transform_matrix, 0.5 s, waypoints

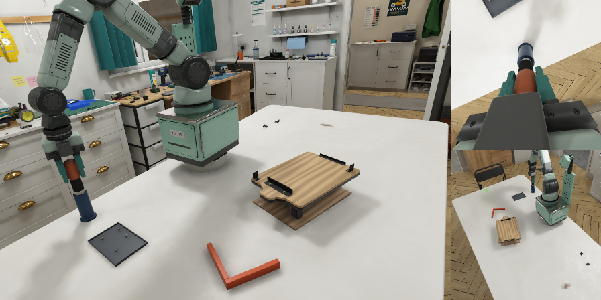R -84 -481 154, 0 0 -100, -31 -95 0, 34. Camera 717 -763 517, -57 71 -41, 80 59 -8
matrix: 0.951 -0.308 0.003 -0.084 -0.308 -0.951 -0.002 -0.481 0.003 0.001 -1.000 0.154; gripper: 0.034

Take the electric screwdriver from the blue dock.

matrix: 0.951 -0.308 0.002 -0.084 -0.308 -0.951 -0.001 -0.481 0.002 0.001 -1.000 0.178; gripper: 0.024
